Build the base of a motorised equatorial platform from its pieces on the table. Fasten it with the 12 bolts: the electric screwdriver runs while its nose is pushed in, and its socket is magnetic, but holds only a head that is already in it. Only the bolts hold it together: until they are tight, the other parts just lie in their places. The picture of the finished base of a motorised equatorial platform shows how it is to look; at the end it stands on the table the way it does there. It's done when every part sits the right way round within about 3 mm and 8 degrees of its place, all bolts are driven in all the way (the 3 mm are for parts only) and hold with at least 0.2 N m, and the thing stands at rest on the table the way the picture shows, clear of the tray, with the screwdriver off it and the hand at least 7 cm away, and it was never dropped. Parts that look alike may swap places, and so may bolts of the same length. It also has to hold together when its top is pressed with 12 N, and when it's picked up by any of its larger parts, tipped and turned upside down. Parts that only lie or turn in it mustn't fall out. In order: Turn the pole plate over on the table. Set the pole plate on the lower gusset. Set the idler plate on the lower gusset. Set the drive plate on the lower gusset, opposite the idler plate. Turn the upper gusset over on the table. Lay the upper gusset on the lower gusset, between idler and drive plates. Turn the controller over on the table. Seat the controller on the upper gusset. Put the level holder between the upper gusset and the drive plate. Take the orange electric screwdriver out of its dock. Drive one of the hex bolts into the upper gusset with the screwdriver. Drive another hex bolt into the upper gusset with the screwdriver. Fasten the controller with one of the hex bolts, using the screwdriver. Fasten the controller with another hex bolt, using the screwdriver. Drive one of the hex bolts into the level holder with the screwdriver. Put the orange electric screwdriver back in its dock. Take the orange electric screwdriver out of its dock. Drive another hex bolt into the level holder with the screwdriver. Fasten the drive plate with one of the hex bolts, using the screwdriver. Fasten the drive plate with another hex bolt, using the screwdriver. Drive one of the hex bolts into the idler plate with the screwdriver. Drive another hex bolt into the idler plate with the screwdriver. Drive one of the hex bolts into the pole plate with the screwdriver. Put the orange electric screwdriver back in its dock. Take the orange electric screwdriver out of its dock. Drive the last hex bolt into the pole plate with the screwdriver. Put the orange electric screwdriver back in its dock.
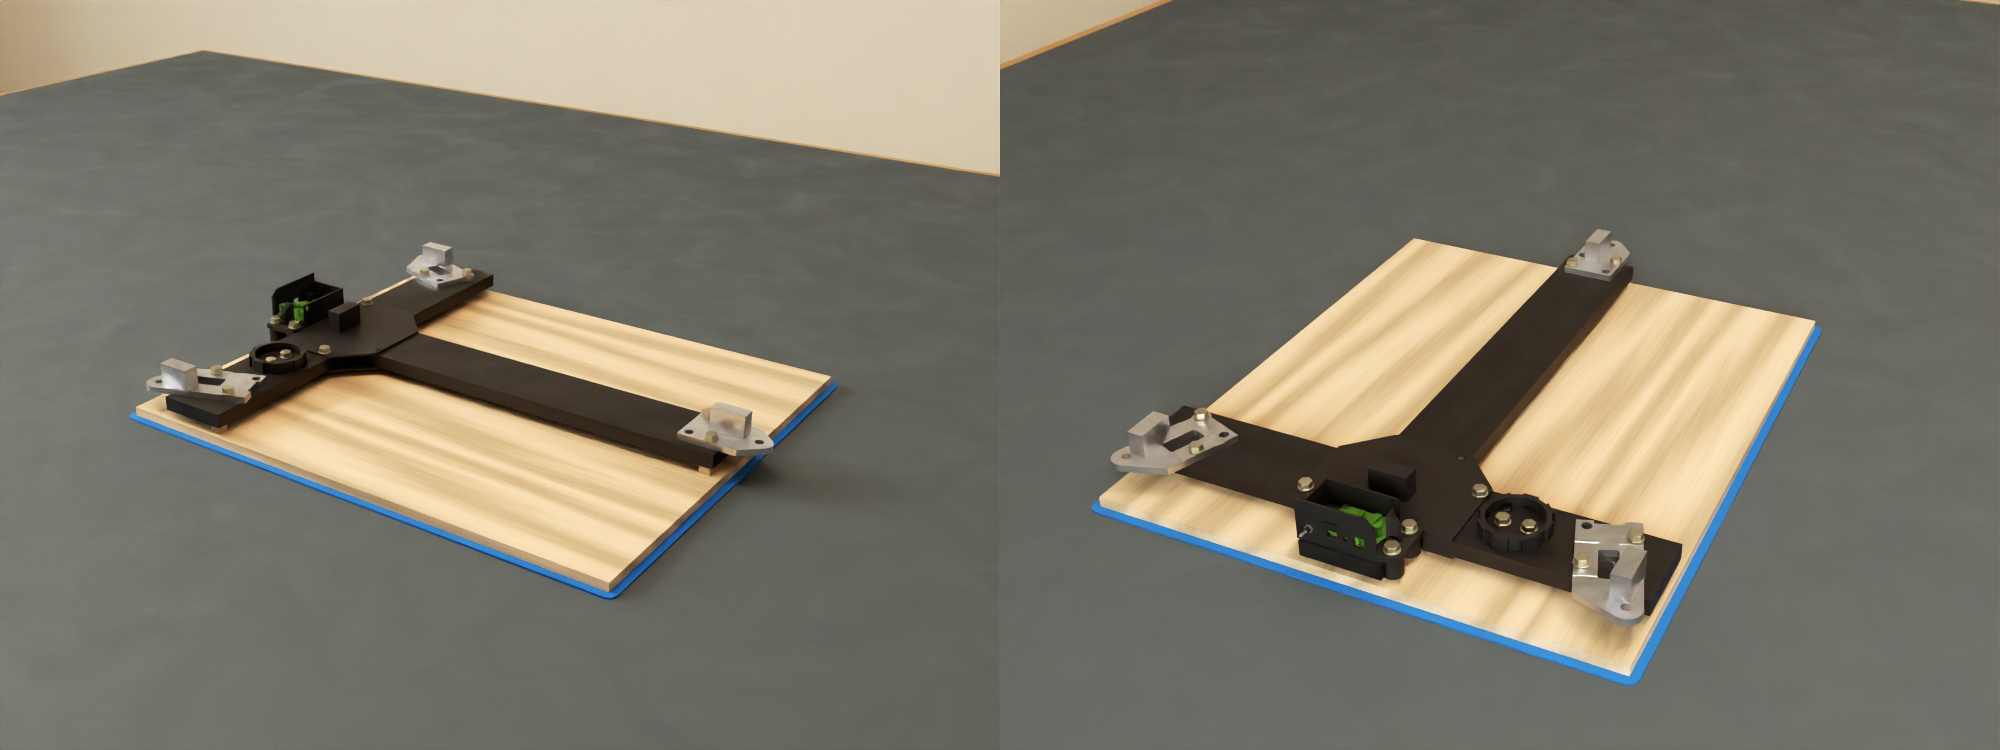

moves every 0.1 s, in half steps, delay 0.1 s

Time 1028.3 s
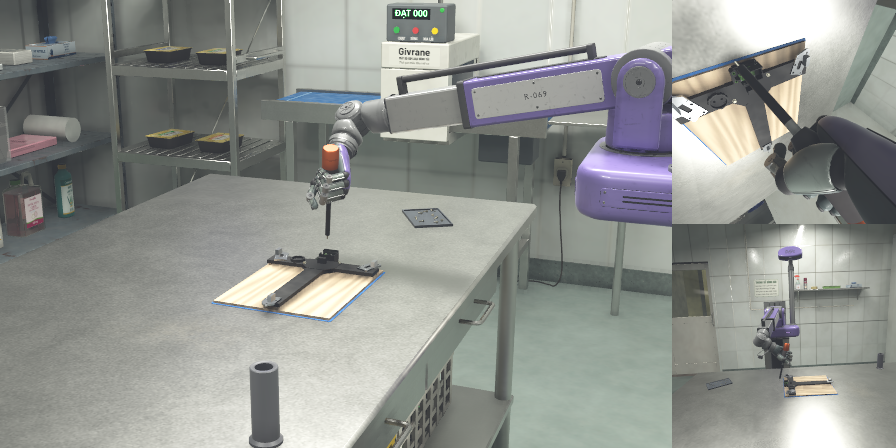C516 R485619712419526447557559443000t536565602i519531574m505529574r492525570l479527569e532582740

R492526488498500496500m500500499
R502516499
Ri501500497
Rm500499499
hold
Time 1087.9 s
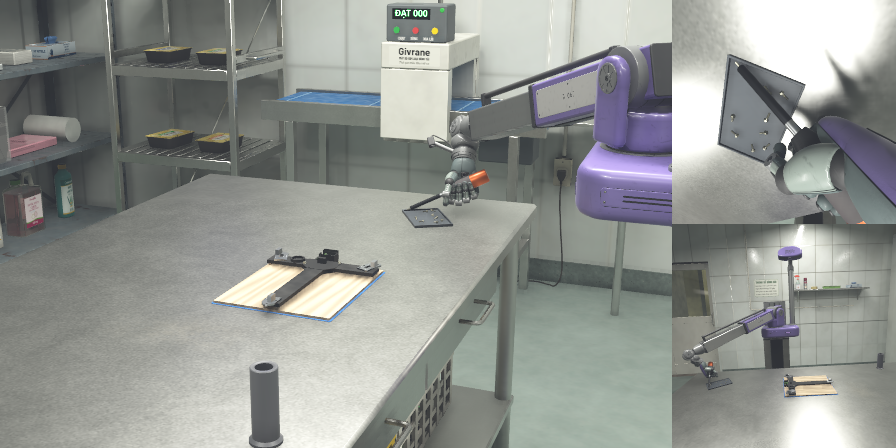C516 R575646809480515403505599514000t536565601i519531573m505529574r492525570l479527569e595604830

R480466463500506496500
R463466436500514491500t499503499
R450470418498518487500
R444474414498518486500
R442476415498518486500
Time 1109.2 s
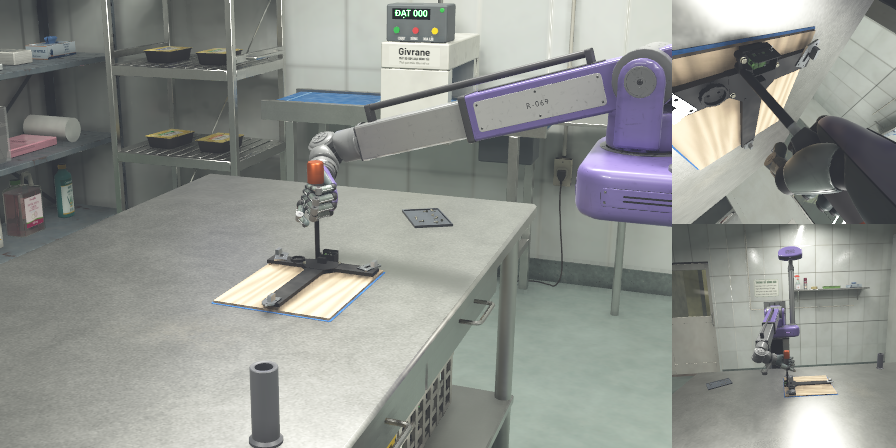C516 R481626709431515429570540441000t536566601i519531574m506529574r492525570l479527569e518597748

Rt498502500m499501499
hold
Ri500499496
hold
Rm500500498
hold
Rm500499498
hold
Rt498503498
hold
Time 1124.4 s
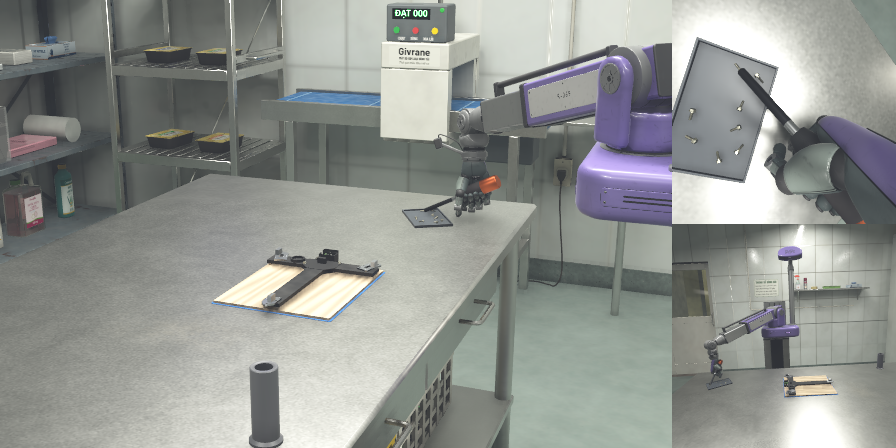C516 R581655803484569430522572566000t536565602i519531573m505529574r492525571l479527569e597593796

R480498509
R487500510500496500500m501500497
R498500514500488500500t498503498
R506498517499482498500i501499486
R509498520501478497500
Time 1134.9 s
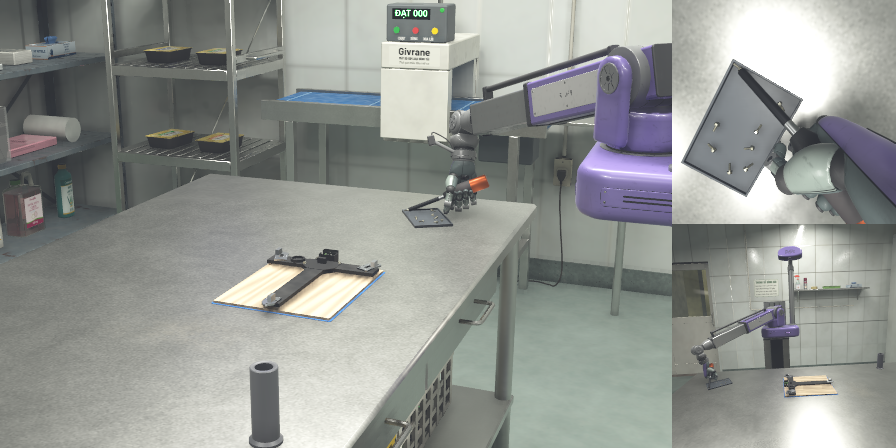C516 R576654811492551415498586552000t536565601i519531573m506529574r492525571l479527569e593598816

hold
R496494497493504499500m499500498
R496492495485506501500
R496492495481508502500
R496492495481510502500i501499489
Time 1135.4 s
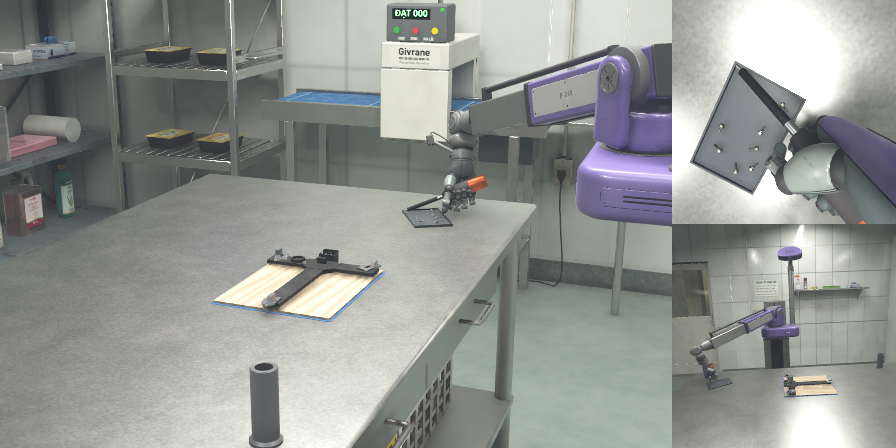C516 R575653810489545411498589546000t536565601i519531573m505529574r492525571l479527569e593599818

R496492495479510501500
R494490496479508501500r500503483
R495490498479508501500m501500498
R495490498479508501500
R493490499479508501500
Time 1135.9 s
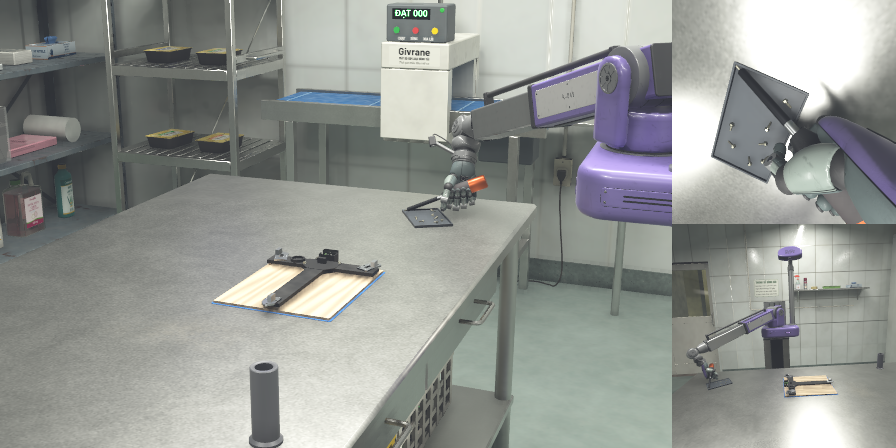C516 R574650809480527406499596528000t536565601i519531573m505529574r492525571l479527569e596603824

R493490499479508501500
R496492500479508501500l503500483
R496492500480508501500t499502499
R496492500487504500500
R496492502
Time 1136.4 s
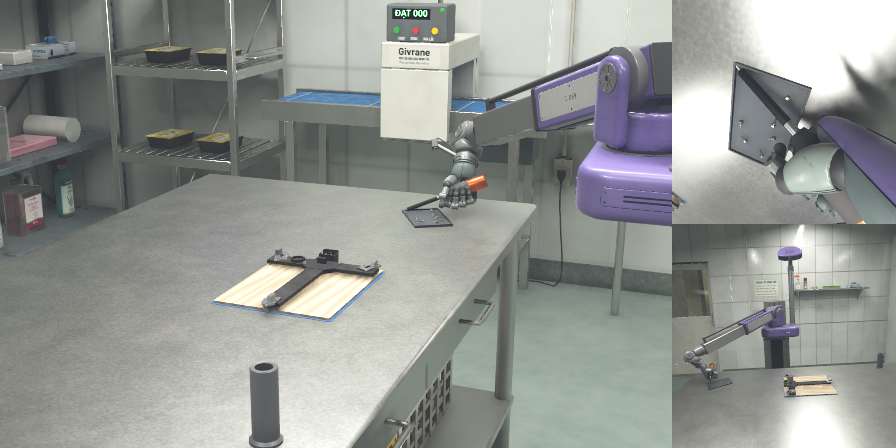C516 R572648809471509405498599510000t536565601i519531573m506529574r492525571l479527569e598607829

R498492501499500498500
R502492499
R504494500
R509496500
R510496498
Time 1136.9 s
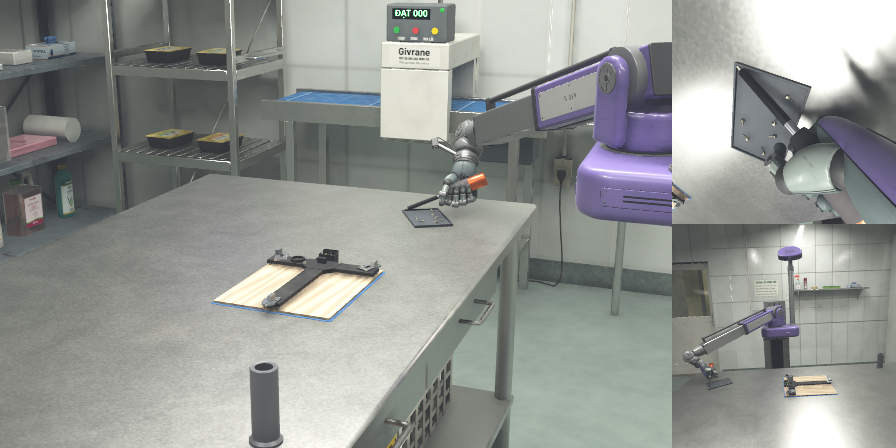C516 R573646809471508405498600508000t536565601i519531573m506529574r492525571l479527569e598607830

R510496498m499500497
Rr501503483l504501482
hold
R501498497
hold
Rm500500498
Rr500503483
Rm501500498
hold
hold
hold
hold
Rr499503483
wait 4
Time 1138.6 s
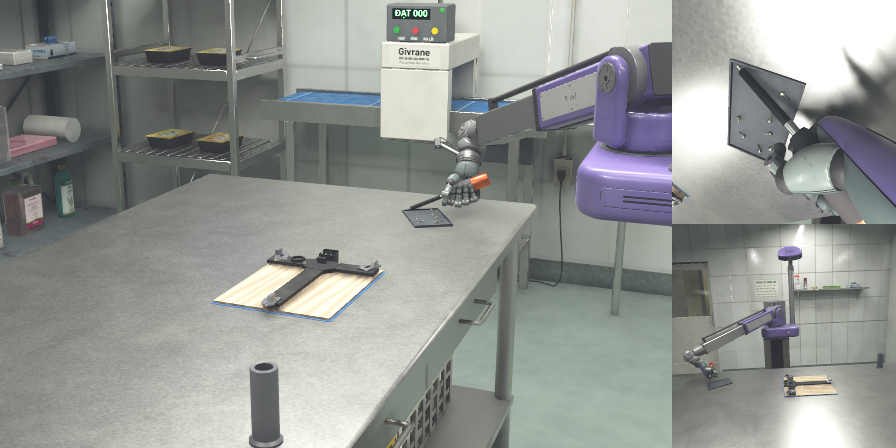C516 R574646809471508404498600508000t536565601i519531573m506529574r492525571l479527569e600607830

Rt498503499m499500498l503500483
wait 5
Rm501500498r500503482
Ri501499490
hold
Rl504501483
hold
hold
hold
hold
Ri500499490
hold
hold
Rm499500498
hold
hold
hold
Ri501499490
hold
Rm501500498
hold
hold
Rt497503498r501503483
hold
hold
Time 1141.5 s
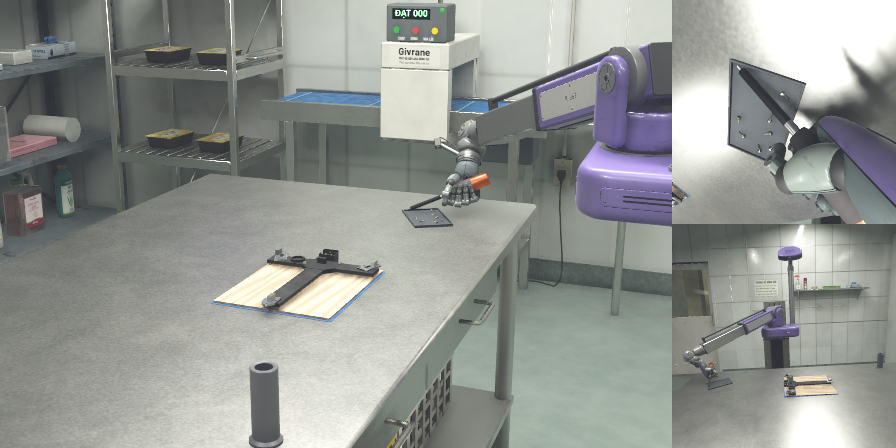C516 R574646809471508404498600508000t536565602i519531573m506529574r492525571l479527569e600607830

hold
Rr500503483l503500483
Rt498502499
hold
hold
Rm499500498
Rr499503483
hold
hold
Rt498502500
hold
hold
Rm501500498
hold
Rt499502498l504500483
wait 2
Rr500503483
Rt498502499
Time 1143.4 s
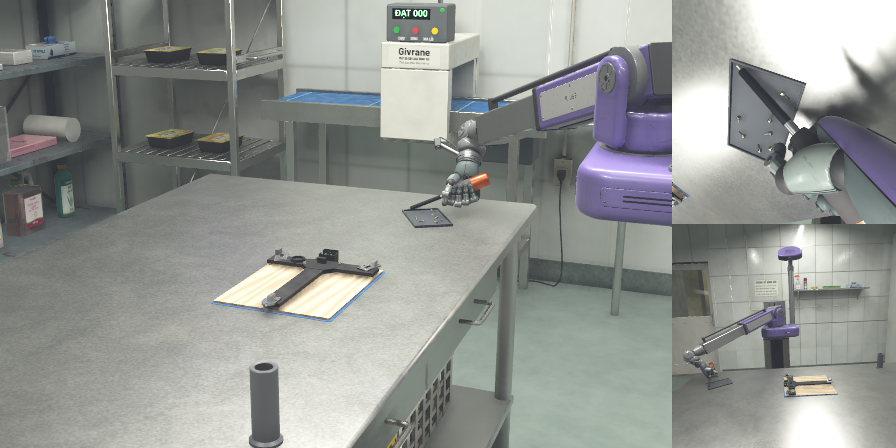C516 R574646809471508404498600508000t536565601i519531573m506529574r492525571l479527569e600607830

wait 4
Ri501499491m499500498
hold
hold
R498494496t498503499l504501483
R496482491l504500483
R488468479503502496500l503500483
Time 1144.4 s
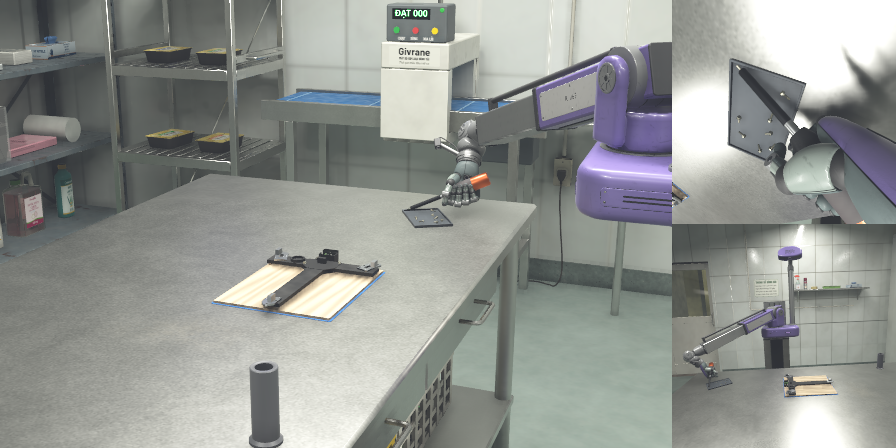C516 R574646809471508404498600508000t536565601i519531573m505529574r492525571l479527569e600607830

R468462451503510492500
R448462427500516487500m501500498
R440468416497518484500l504501483
R437474415497518484500i500499491
R435476414497518484500
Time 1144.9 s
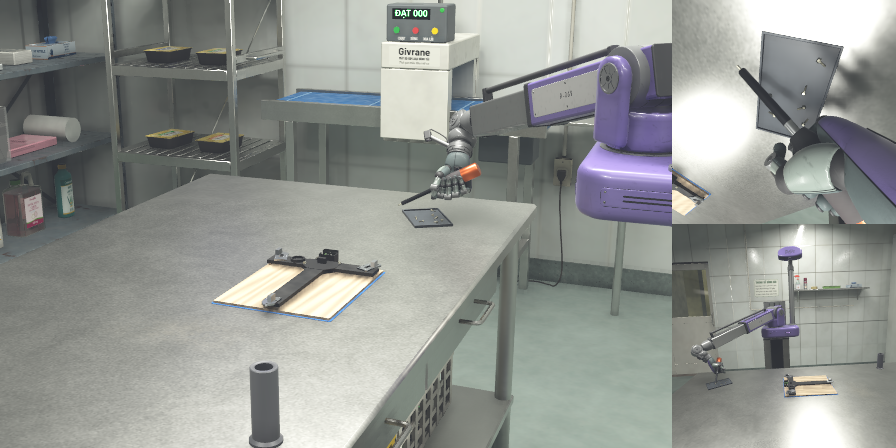C516 R564638795463510408508599508000t536565602i519531573m506529574r492525571l479527569e592598815

R435476414496518482500
R434476416496518482500l504500484
R432476417495518485500
R431476420495518485500
R434478421494518483500
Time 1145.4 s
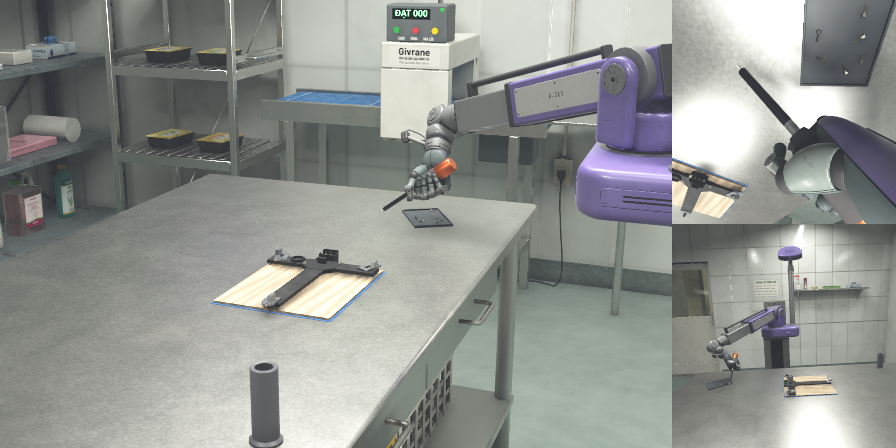C516 R545632772450513414524597501000t536566602i519531573m506529574r492525571l479527569e579591792

R433478419494518483500i501499491l503500484
R430478418494518483500
R428476419492518484500t498502499m499500498
R428478419492518484500
R430478423490516485500t498501500l504501483
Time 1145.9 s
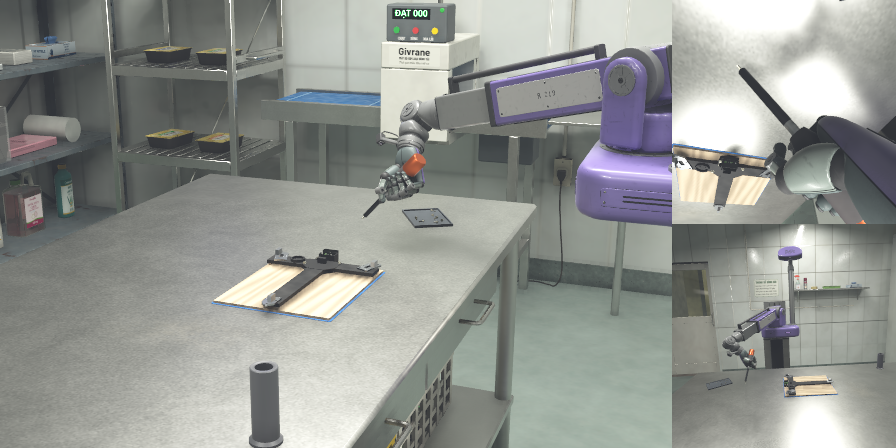C516 R526627751439517422539592490000t536565602i519531573m506529574r492525571l479527569e564586771

R428478423490516485500l504500484
R424478423490518485500t498500500
R425480425490520483500l504501483
R421482427490520483500l504500484
R419482428487518482500m501500498l503500483
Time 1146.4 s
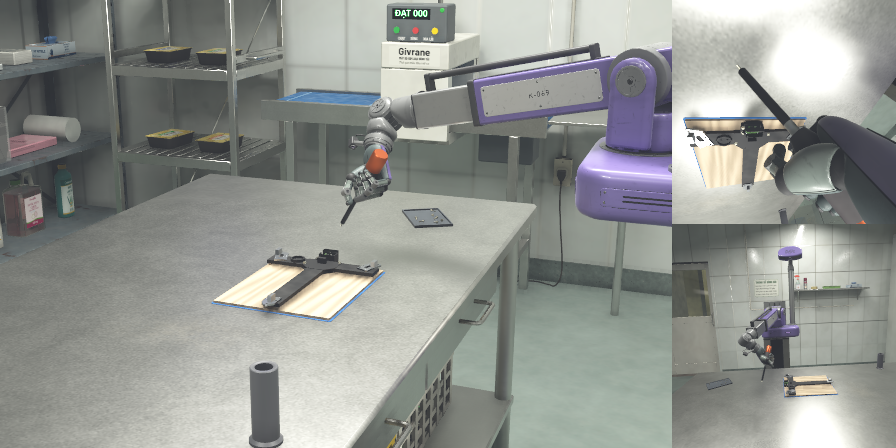C516 R506622730430521431549583475000t536564602i519531573m505529574r492525571l479527569e548581753

R418482426487518482500l503500484
R416482427487520482500t497502499l504501483
R416488429484522481500l504500484
R418496435483522479500
R432508450484518481500l504501483
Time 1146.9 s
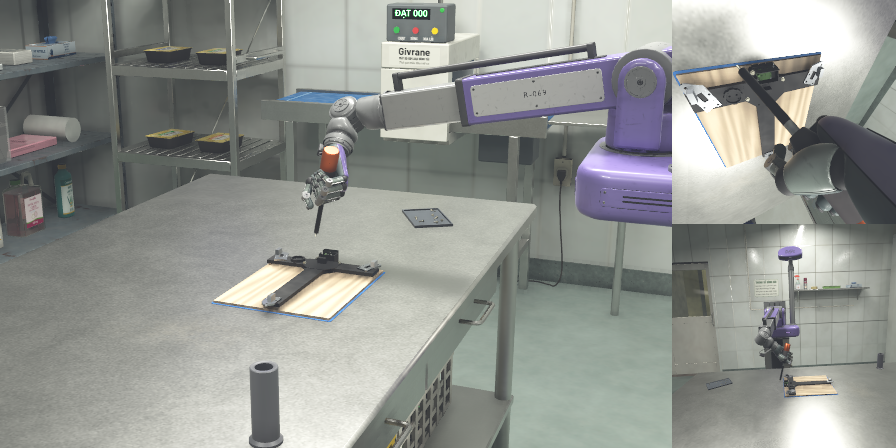C516 R483619710423526442557570456000t535564602i519531573m506529574r492525571l479527569e529579737

R451520468488514484500t497502499l503500484
R473526486493508490500t497503499
R491526495l504501483
R500514500l504500484
hold
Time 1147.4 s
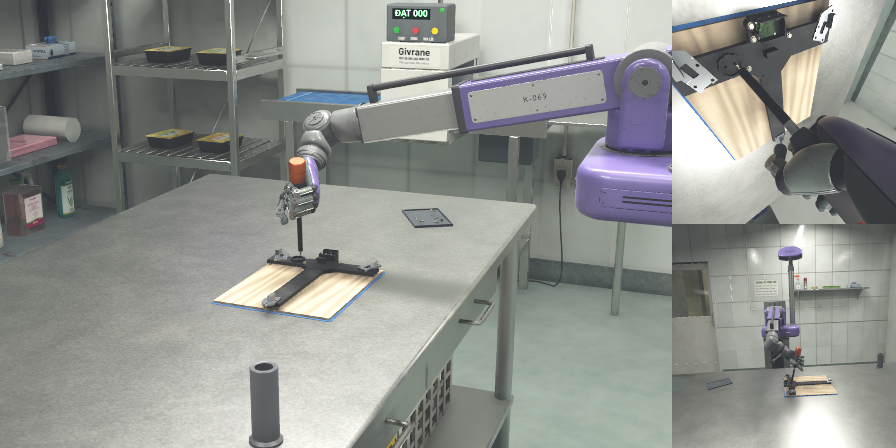C516 R471625702421531447559558444000t535565602i519531573m506529574r492525571l479527569e518585731

Rt497503499m499500498l504501484
Rl503500484
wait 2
Rl504501484
Rl504500484
Rt496503498
Rm501500498l504501484
Ri502499492l503501484
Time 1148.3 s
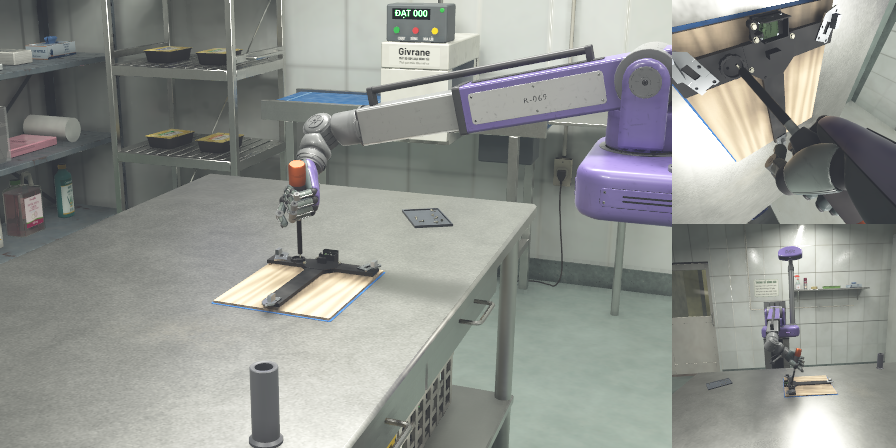C516 R471625702421530448559558444000t534565602i519531573m505529574r492525571l479527569e518585731

Rl503500484
Rt497503499l504501484
hold
Rl503500484
Rl504501484
hold
hold
Rl502502482
Rt498503498
Rm499500498
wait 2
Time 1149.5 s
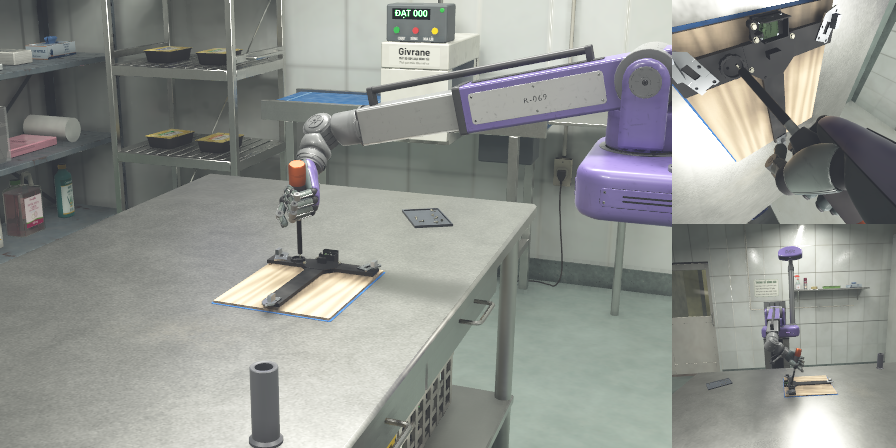C516 R471625702421530448559558444000t535565602i519531574m505529574r492525571l479527569e518585731

hold
Rl502501481
hold
Rm501500498
Rl503501481
Rt498503498
hold
hold
Rt498503499
Rl503501480
hold
Rt498503499
hold
Rm499500498
Rt498503498i501499491
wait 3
Rl503501479
hold
Rt499503499m501500498
Ri500499492
hold
hold
Rt498503498l504502479
hold
hold
Rl504501479
hold
Rl503501479
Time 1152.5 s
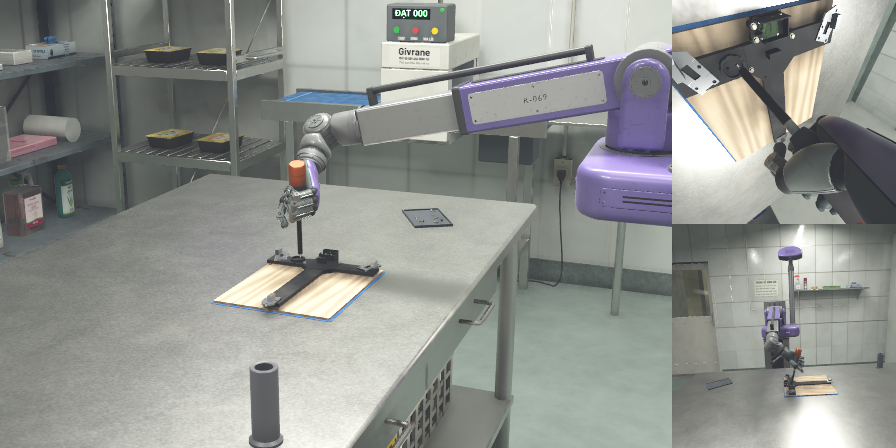C516 R471625702421530448559558444000t536566601i519531573m506529574r492525570l479527569e518585731

Ri501499492
Rm499500498
hold
Rt498502499
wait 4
Rm501500498
hold
hold
hold
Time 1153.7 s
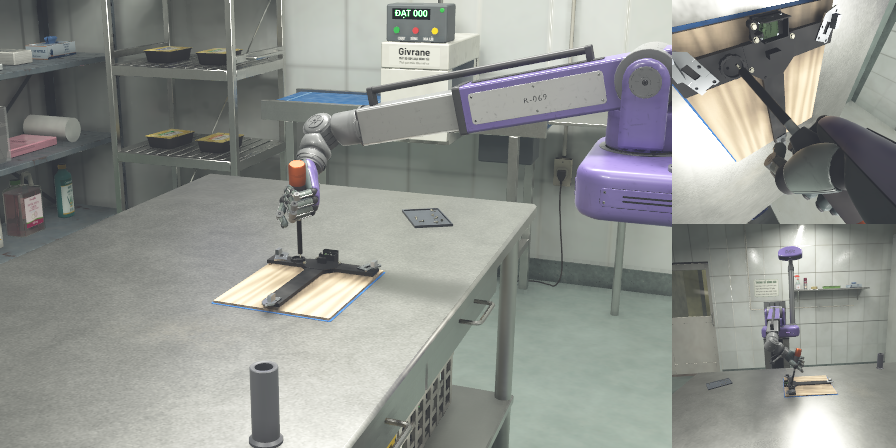C516 R471625702421530448559558444000t536565601i519531573m506529574r492525570l479527569e518585731

hold
hold
Ri501499493
hold
hold
Rm499500498
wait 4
Ri500499493
hold
Rm501500498
hold
Rt497502499
hold
Ri501499493
hold
hold
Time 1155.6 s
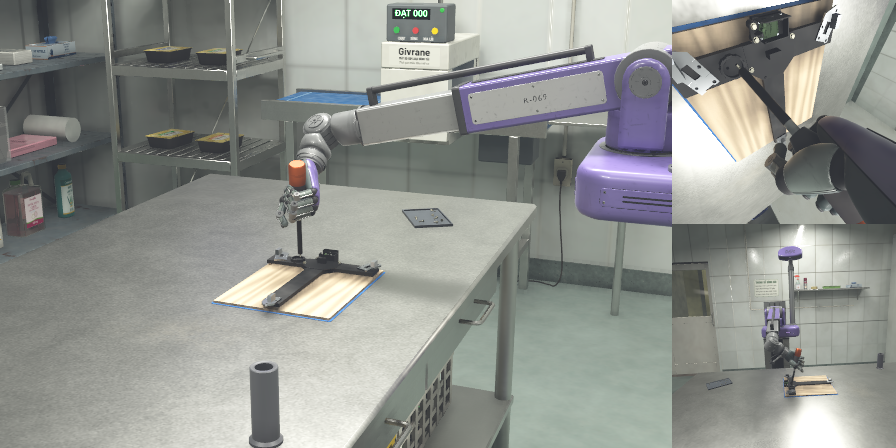C516 R471625702421530448559558444000t535565601i519532573m506529574r492525570l479527569e518585731

Rl503501479
Rm500500499
hold
Rt498502499
hold
Rm499500498
hold
Rt499502499
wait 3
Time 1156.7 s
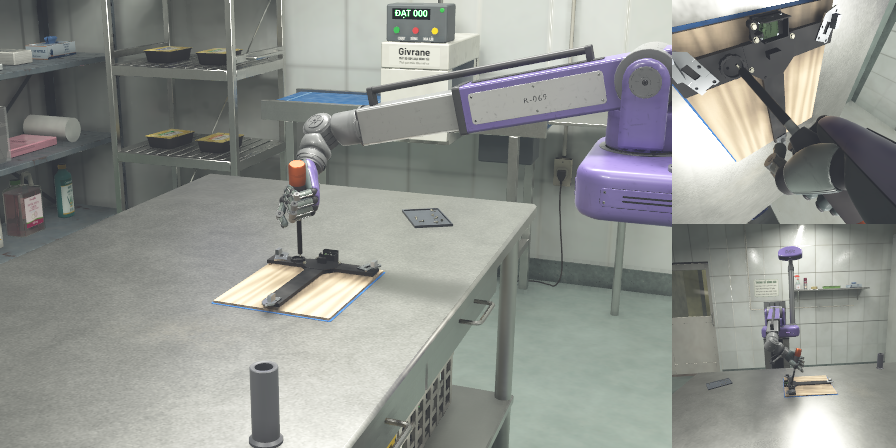C516 R471625702421530448559558444000t536565601i519532573m505529574r492525570l479527569e518585731

Rm501500498
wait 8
Ri501499494
hold
hold
Rm499500499
hold
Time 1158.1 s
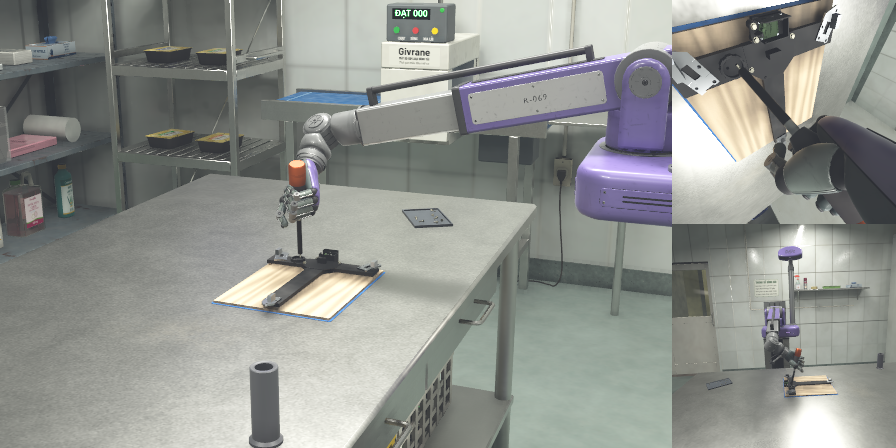C516 R471625702421530448559558444000t536565601i519531573m506529574r492525570l479527569e518585731

hold
hold
hold
hold
Rm501500498
hold
hold
hold
hold
Rl504501479
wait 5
Rm499501498
hold
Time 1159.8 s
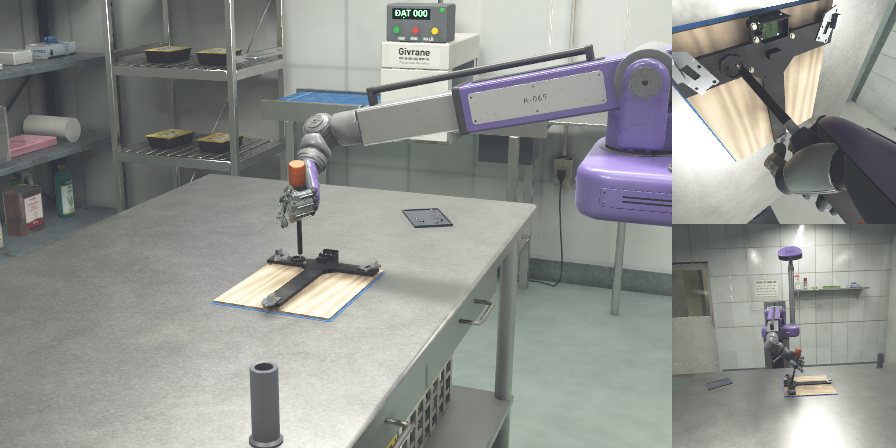C516 R471625702421530448559558444000t536565601i519531573m506529574r492525570l479527569e518585731

hold
Rl503501479
hold
Rm500500499
hold
hold
Rm501500498
hold
Rm501499498
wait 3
Rm500500499
hold
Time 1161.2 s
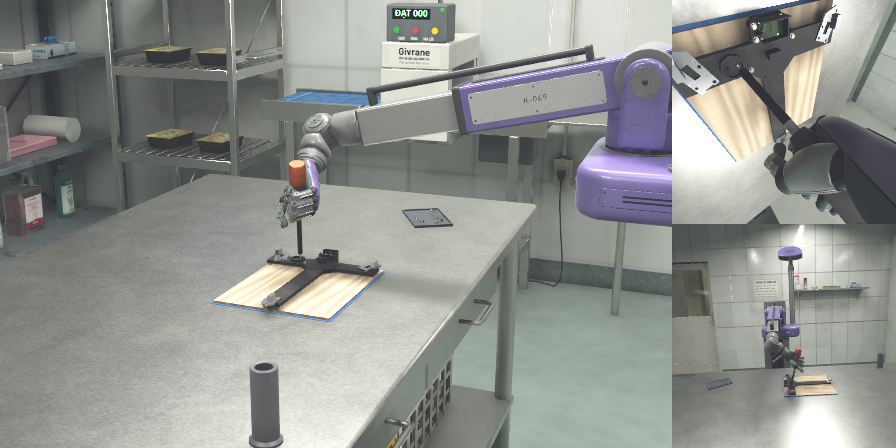C516 R471625702421530448559558444000t536565601i519531573m506529574r492525570l479527569e518585731

Rm499500499
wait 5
Rr499503483
Ri500498494
hold
hold
Rm501501498
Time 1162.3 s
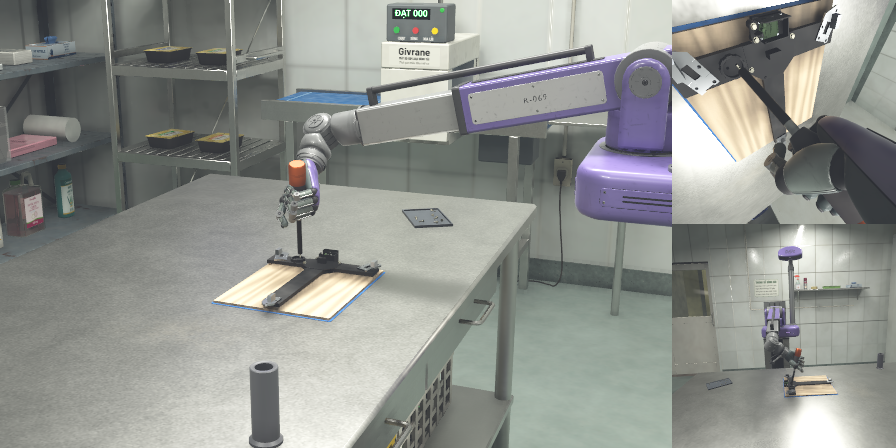C516 R471625702421530448559558444000t536565601i519531574m505529574r491525570l479527569e518585731

Rl504502480
Ri501499494r500503483
hold
hold
hold
Rm500500498
Rl503501480
hold
hold
Rt498503500
Rm499499498
Rt498503499i500500494
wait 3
Rt498503498i501499494m500500499
hold
Rt498503497
hold
R503498501499500498500t498503498m501500498
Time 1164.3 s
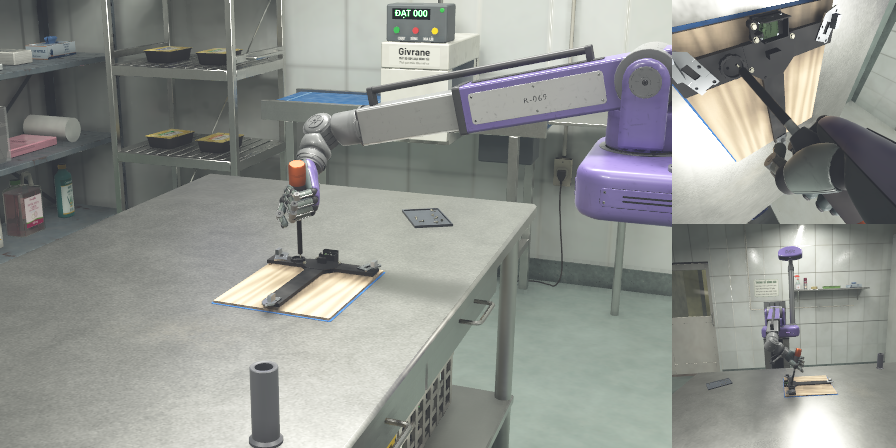C516 R471625702421530448559558444000t536566601i519532573m505529574r492525570l479527569e518585731

R502502504496500497500
R500504504
R500502504
R503500501
R504500498
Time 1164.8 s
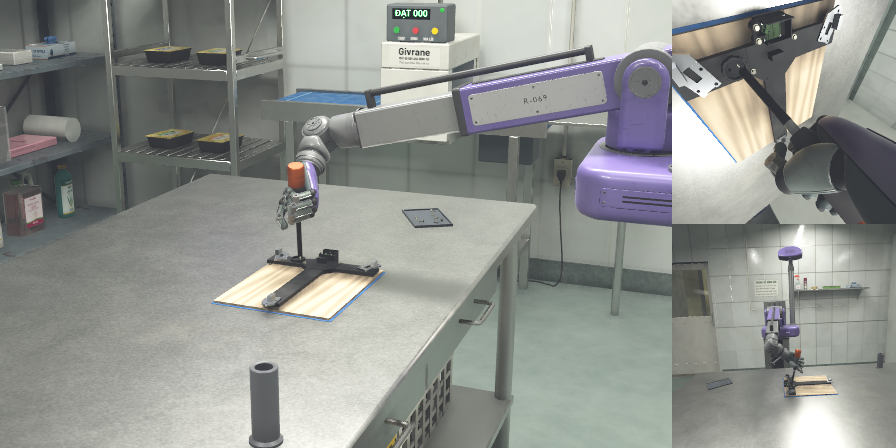C516 R470627703421530447560557443000t536566601i519532573m506529574r492525570l479527569e517587733

R503500496t498502499
R501500497
R501498502494502501500
R503494512487502500500t498502500m500501499
R503490521480500501500
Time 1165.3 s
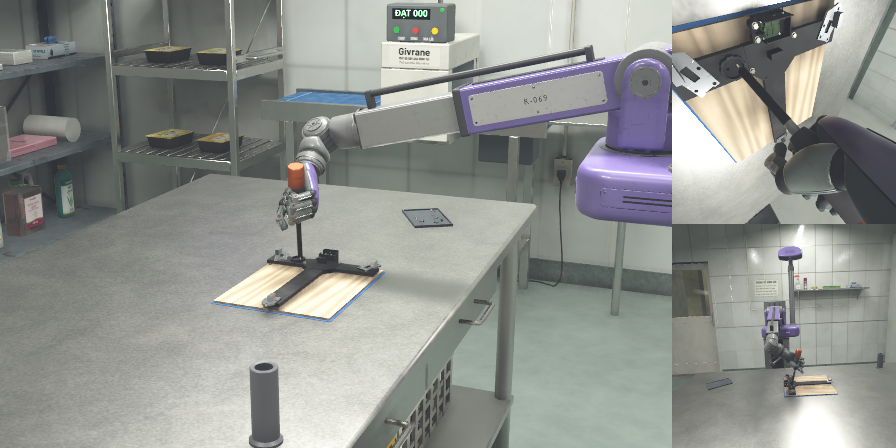C516 R470627703420530447559556442000t536566601i519532573m506529574r492525570l479527569e517587732

R504488527474500501500
R503490530474500501500
R504492527479500501500
R502494519485500501500t498503498i501499495r500503484
Rm499500498
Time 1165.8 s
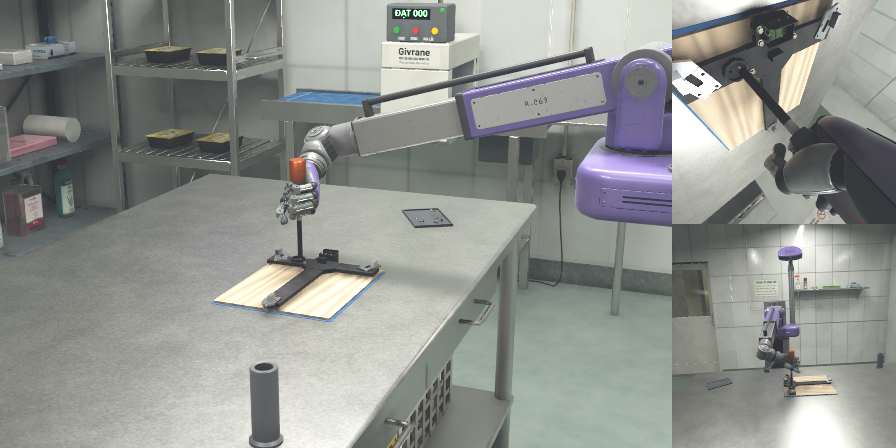C516 R471625709420517442559543432000t536565602i519532573m506529574r492525570l479527569e517594743

hold
R503496501
Rm500499498
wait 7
Rm501500499
hold
hold
hold
hold
Rl503502481
hold
hold
hold
hold
Rm499501498
hold
hold
Rt499503498
